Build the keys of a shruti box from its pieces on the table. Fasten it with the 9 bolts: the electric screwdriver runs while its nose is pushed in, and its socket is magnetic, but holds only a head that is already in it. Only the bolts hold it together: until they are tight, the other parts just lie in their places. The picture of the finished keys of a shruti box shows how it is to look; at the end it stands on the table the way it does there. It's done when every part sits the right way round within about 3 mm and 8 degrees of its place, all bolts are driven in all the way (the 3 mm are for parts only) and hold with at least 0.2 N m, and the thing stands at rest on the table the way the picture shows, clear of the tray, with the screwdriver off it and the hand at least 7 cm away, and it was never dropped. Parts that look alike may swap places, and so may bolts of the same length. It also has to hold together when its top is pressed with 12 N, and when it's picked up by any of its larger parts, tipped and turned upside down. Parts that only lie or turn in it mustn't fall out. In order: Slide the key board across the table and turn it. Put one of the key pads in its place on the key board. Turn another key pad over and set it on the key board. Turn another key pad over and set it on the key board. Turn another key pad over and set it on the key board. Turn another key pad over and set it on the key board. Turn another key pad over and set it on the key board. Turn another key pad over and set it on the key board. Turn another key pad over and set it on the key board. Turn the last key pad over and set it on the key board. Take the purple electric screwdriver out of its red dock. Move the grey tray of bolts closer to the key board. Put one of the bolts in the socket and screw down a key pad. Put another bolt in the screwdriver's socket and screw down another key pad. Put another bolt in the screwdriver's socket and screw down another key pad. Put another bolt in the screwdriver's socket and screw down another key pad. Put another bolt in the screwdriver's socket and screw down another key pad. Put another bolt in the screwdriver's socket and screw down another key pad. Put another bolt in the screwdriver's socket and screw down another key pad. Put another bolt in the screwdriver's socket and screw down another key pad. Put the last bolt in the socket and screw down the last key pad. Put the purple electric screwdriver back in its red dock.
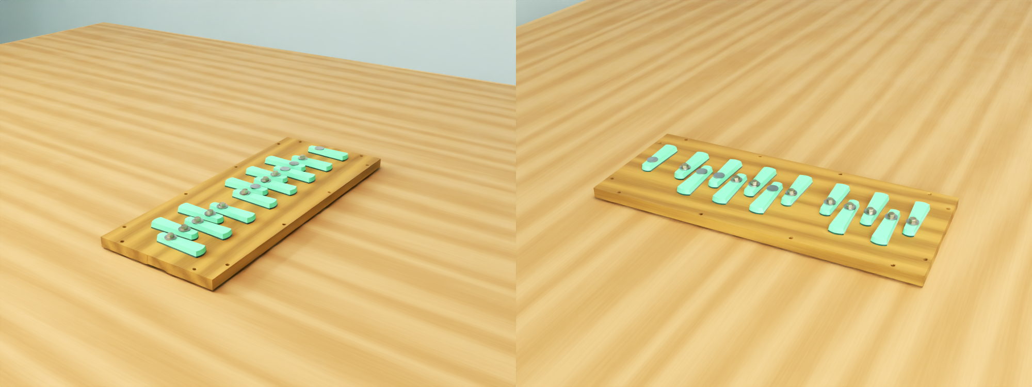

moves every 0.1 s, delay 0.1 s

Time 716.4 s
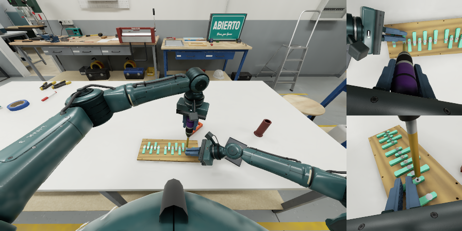C542 R520640330419551529534500594007e617586267 L522601336500600503406499535033e450553311 E500542

hold
hold
L500498500
L500499500
hold
L500500500
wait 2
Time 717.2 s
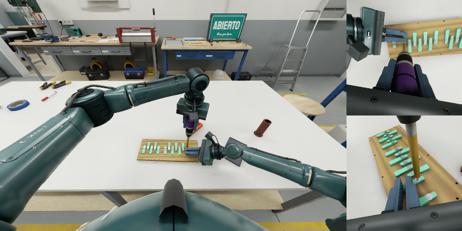C542 R520639330419551529534500594007e617586267 L522601336500600502406500535033e450554311 E500542

L500500500
hold
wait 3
L500500500
hold
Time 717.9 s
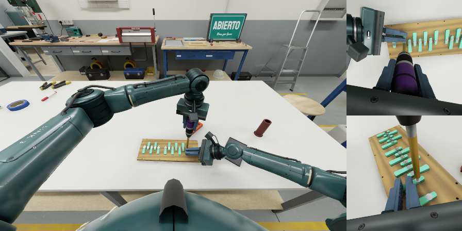C542 R520640330419551529534500594007e617586267 L522602336500600502406500535033e450554311 E500542

L500500500
hold
L500500500
hold
L500500500
L500500500
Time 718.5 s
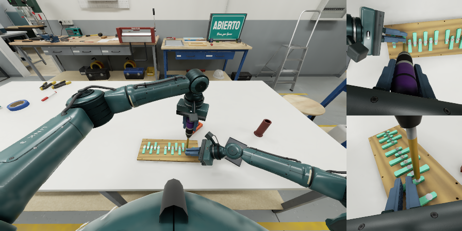C542 R520640330419551529534500594007e617586267 L522602336500600502406500535033e450554311 E500542

hold
hold
L500500501
hold
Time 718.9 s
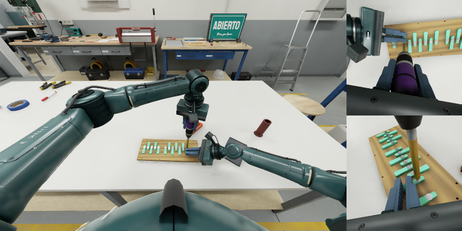C542 R520640330419551529534500594007e617586267 L522603337500600502406500535033e450554311 E500542

L500500500
hold
L500500500
hold
hold
